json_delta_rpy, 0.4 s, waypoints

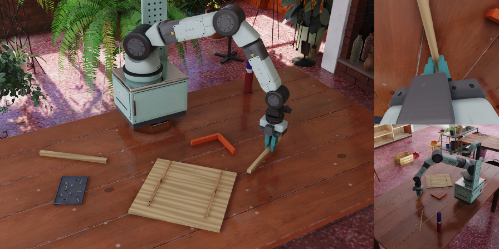R 434 311 39, 1 0 -100, -89 -45 0, 14. Camera 1553 -698 1068, -73 42 -54, 48 88 2

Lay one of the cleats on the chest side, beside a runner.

{"arm": {"position": {"x": 43.9, "y": -147.9, "z": 30.9}, "rotation": {"roll": -0.1, "pitch": 0.1, "yaw": 11.0}, "grip": 0.00}}
